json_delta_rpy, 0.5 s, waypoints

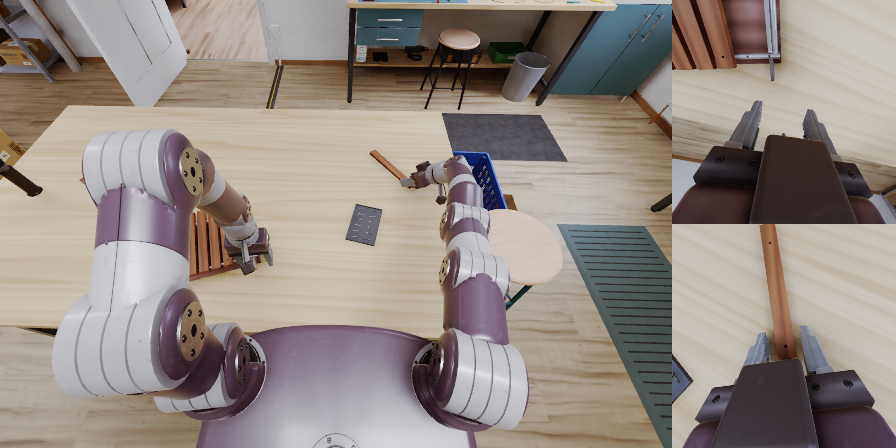R 725 -248 783, 51 40 -76, 61 -79 -1, 46. L 347 220 868, -1 0 -100, 11 -99 0, 60. Base. Camera 14 1 1556, 55 1 -83, 2 -100 0

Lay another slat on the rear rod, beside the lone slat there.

{"right": {"position": {"x": -0.6, "y": -0.1, "z": -2.0}, "rotation": {"roll": -0.2, "pitch": 0.3, "yaw": -0.1}}, "left": {"position": {"x": -0.4, "y": 0.4, "z": -0.5}, "rotation": {"roll": -0.1, "pitch": 0.0, "yaw": 0.0}}, "base": {"forward": 0.0, "left": 0.4, "turn_left": 0.0}}
